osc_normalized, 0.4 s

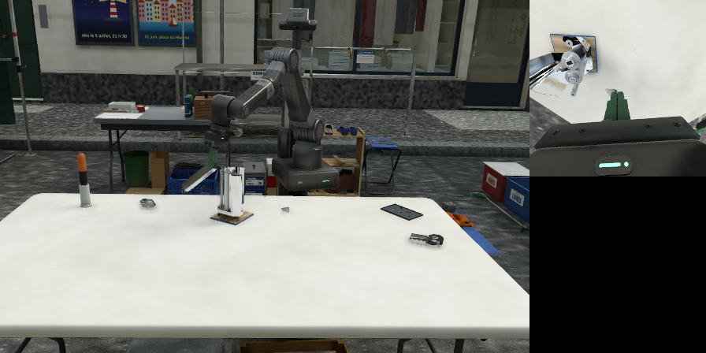R 454 -533 998, 9 -24 -97, 77 -60 23, 0. Base. Camera 2185 -789 1518, -92 25 -31, 25 97 2

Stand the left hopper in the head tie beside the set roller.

[-0.053, -0.061, -0.040, 0.234, -0.190, -0.326, 1.00, 0.000, 0.000, 0.000]
